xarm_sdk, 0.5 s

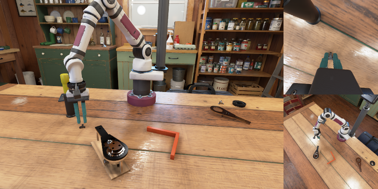R 299 -224 28, 0 -1 -100, -36 93 -1, 14. Camera 861 99 395, -92 -10 -38, -12 99 1
arm.set_servo_cartesian([299.4, -224.3, 27.8, -179.7, 0.0, -158.7])
arm.set_gripper_position(147)

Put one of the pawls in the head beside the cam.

arm.set_servo_cartesian([298.4, -225.0, 14.0, -179.6, 0.0, -158.7])
